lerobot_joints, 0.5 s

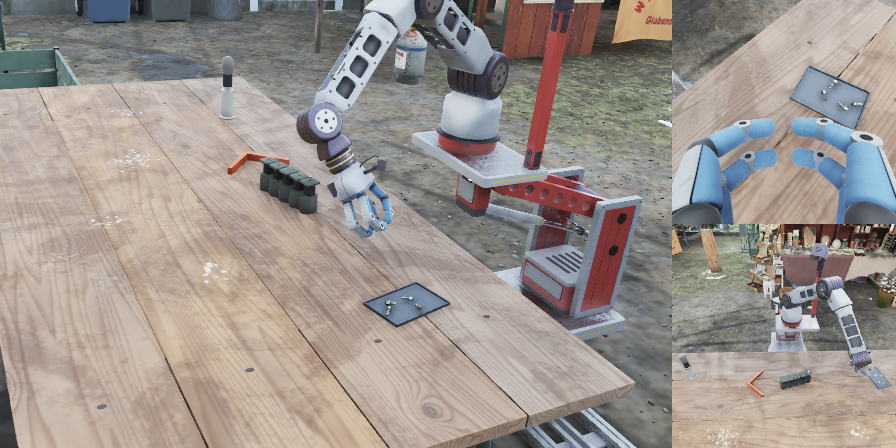R joints -25 52 82 38 65 -41, 784 388 859, -41 43 -80, 72 69 0, 15, tips 18 -16 131, 18 16 131, -18 16 131, -18 -15 130. Torso joints 380. Base. Camera 1531 1579 1544, -43 -79 -44, -89 44 7
{"j1.pos": -25.3, "j2.pos": 51.7, "j3.pos": 81.9, "j4.pos": 38.2, "j5.pos": 65.2, "j6.pos": -41.0, "grip.pos": 12, "thumb_x.pos": 18.4, "thumb_y.pos": -15.6, "thumb_z.pos": 130.6, "index_x.pos": 18.4, "index_y.pos": 15.6, "index_z.pos": 130.8, "middle_x.pos": -18.4, "middle_y.pos": 15.5, "middle_z.pos": 130.8, "ring_x.pos": -18.4, "ring_y.pos": -15.4, "ring_z.pos": 130.3, "t1.pos": 380.0, "forward.pos": 0.0, "left.pos": 0.0, "turn_left.pos": 0.0}

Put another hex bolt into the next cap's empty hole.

{"j1.pos": -40.6, "j2.pos": 56.1, "j3.pos": 72.8, "j4.pos": 16.2, "j5.pos": 53.7, "j6.pos": -17.1, "grip.pos": 12, "thumb_x.pos": 18.4, "thumb_y.pos": -15.6, "thumb_z.pos": 130.6, "index_x.pos": 18.4, "index_y.pos": 15.9, "index_z.pos": 130.9, "middle_x.pos": -18.4, "middle_y.pos": 15.8, "middle_z.pos": 130.9, "ring_x.pos": -18.4, "ring_y.pos": -15.7, "ring_z.pos": 130.7, "t1.pos": 380.0, "forward.pos": 0.0, "left.pos": 0.0, "turn_left.pos": 0.0}
